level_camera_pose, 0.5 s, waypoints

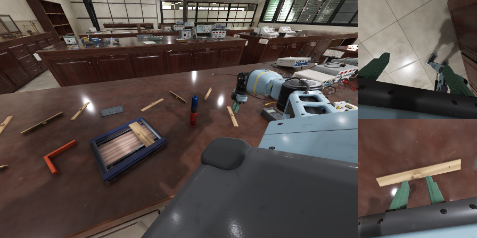R 373 469 648, 0 100 -1, -9 -1 -100, 36. L -438 376 -399, 0 100 0, 37 0 93, 110. Base. Head -49 41. Camera 530, 0 65 76, 100 0 0
R593617412500600499491499400036 L391594150500600500537500593110 B500500500 E500500

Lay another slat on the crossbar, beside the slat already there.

R593628412499600500491500400036
